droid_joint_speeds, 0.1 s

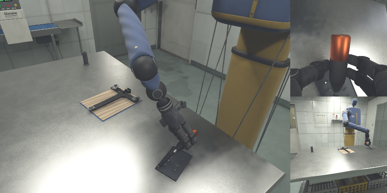R joints 62 17 -98 85 -59 3 67, 592 139 72, -33 38 -87, 14 93 35, 27, tips 0 -26 176, 15 23 178, -15 23 178. Torso joints 943. Base. Camera 1064 524 669, -48 -69 -54, -82 57 0

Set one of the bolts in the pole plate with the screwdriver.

[0.18, -0.37, -0.19, -0.22, -0.45, -0.06, 0.14, 0.92, 0.000, 0.000, 0.000, 0.000, 0.000, 0.000, 0.000, 0.000, 0.000, 0.000, 0.000, 0.000, 0.00]
